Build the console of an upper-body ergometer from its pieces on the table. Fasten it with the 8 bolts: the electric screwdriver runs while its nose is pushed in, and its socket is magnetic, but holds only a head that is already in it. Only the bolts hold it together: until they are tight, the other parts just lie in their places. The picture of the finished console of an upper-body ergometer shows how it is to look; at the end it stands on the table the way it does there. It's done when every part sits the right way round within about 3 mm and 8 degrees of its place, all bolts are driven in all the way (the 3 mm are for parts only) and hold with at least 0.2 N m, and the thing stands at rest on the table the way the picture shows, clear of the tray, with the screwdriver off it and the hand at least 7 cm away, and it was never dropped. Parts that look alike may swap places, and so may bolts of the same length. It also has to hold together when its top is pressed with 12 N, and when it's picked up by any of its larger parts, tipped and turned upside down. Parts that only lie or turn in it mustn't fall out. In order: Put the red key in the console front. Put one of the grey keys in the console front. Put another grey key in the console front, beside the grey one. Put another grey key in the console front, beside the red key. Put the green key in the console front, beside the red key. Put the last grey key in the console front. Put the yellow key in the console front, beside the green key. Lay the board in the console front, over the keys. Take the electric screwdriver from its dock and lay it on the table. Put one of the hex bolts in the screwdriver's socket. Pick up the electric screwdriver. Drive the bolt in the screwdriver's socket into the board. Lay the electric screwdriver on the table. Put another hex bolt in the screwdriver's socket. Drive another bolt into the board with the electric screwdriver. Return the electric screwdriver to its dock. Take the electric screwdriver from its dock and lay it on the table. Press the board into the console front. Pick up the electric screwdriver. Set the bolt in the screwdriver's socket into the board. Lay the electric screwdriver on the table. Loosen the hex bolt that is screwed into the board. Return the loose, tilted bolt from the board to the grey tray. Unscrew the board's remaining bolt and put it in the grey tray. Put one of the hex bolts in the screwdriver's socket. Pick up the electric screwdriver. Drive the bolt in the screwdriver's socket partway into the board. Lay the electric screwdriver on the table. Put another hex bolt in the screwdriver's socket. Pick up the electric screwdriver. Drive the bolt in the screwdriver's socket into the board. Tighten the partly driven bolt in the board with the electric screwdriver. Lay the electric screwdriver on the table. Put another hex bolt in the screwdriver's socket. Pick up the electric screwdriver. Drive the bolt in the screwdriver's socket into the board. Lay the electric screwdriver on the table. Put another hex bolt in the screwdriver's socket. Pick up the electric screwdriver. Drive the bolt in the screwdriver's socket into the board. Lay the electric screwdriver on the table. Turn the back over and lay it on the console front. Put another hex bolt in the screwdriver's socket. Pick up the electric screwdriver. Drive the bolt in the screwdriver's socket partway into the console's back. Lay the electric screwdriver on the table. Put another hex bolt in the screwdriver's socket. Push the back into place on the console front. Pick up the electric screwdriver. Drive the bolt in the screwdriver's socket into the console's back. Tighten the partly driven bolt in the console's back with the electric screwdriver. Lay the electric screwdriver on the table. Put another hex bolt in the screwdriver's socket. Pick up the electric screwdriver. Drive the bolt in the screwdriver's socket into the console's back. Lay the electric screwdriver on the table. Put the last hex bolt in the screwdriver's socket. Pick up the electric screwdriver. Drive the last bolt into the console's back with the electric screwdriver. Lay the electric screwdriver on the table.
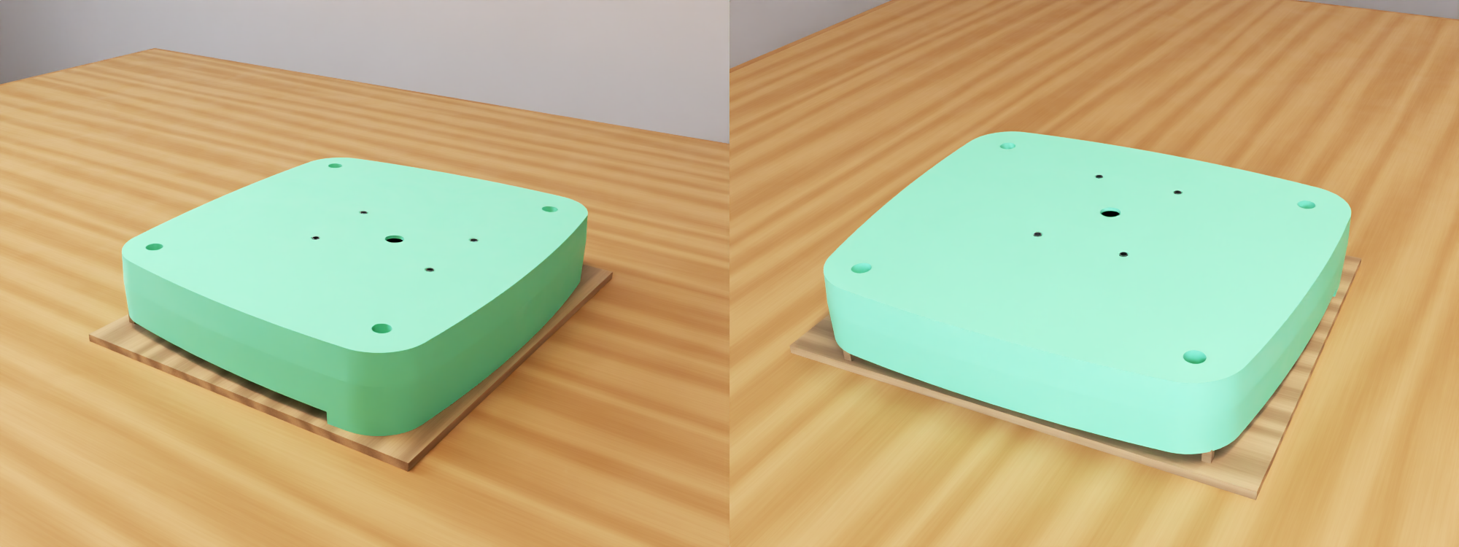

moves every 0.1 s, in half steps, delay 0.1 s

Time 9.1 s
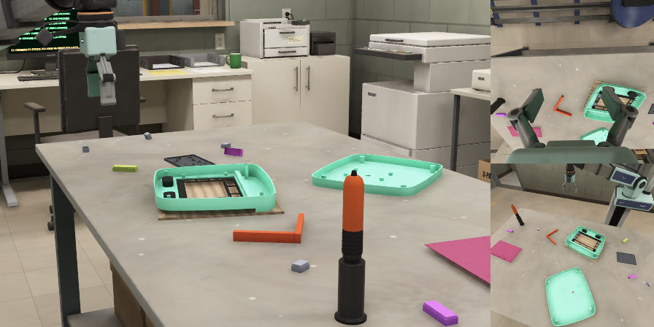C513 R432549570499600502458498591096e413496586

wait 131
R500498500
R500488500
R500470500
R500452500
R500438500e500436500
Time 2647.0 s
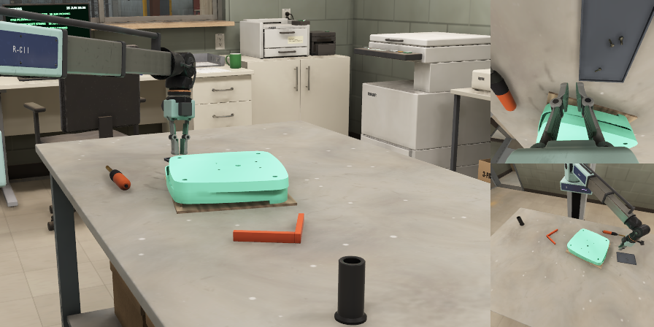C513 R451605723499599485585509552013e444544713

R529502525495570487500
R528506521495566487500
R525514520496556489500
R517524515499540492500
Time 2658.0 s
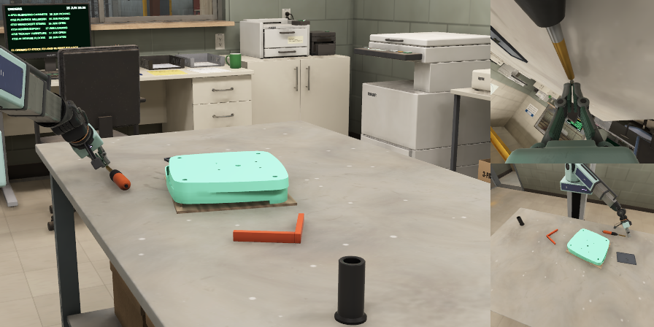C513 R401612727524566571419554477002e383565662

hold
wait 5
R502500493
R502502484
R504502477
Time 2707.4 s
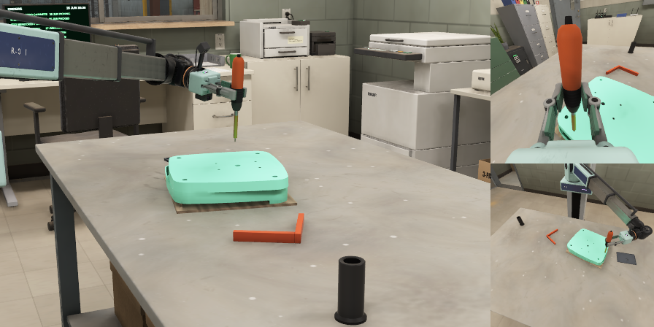C513 R492562701574522437435503424029e438545716

R377504482555516543500
R375504482555518543500
R374504480553518544500
R373504483553518544500
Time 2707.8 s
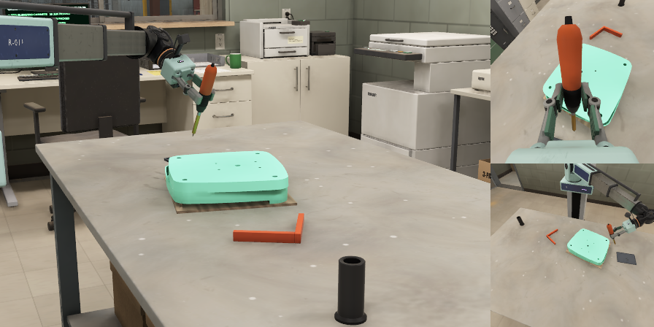C513 R471564698558559444426509433029e427528708

R373504483553516544500
R373504483555516543500
R372500481555516543500
R378504483553516544500
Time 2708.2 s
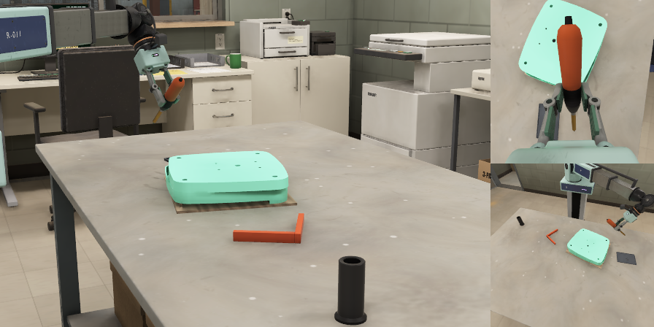C513 R448565695534586463418508444029e418515694

R381510486551516542500
R393524490546514536500
R410538494539512530500
R431558495531508524500
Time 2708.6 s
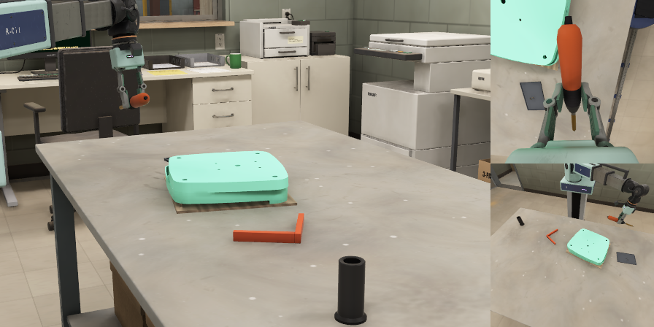C513 R427568693509599489412503453029e412510676

R454580497522506517500
R473600496513504512500
R484614498
R493622498
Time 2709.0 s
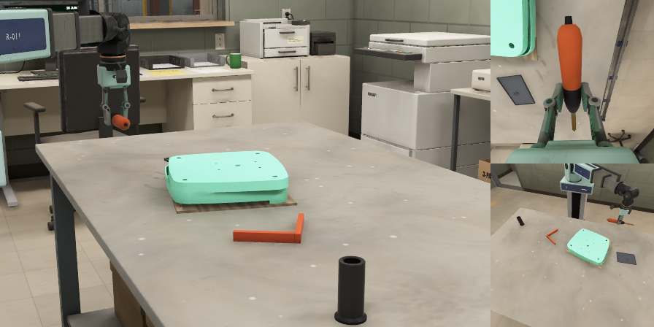C513 R417581692497600504409499458029e409521667

R496622501
R500610500
R502590499
R504570499
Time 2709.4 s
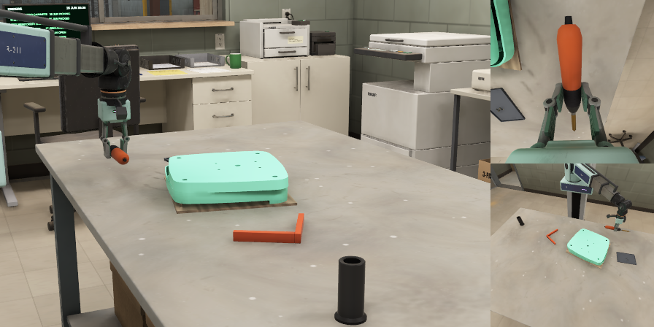C513 R416602692496600505409498458029e409539666

R504554499
R504542499
R502530499
R500518500
